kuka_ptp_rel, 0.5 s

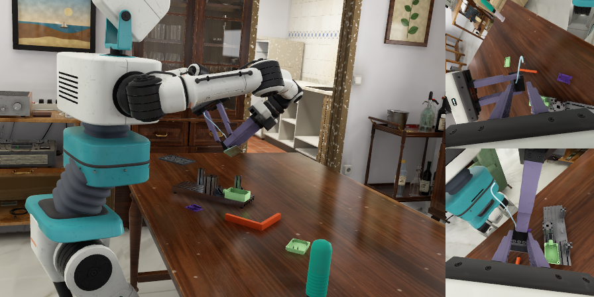R joints 103 16 -116 59 -27 96 104, 441 -55 985, -60 37 -72, 79 45 -42, 35. L joints 81 38 -72 108 -77 63 -75, 434 -21 1009, 1 -69 -73, -62 57 -55, 36. Torso joints 336. Base. Camera -438 -1248 1292, 57 80 -21, 82 -57 7

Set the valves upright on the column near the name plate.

R: PTP_REL {A1 -0.02, A2 -0.09, A3 0.01, A4 0.02, A5 0.01, A6 -0.09, A7 0.07}
R: GRIP(24.9)
L: PTP_REL {A1 -1.14, A2 -2.82, A3 -2.45, A4 -0.73, A5 -3.38, A6 -2.51, A7 1.43}
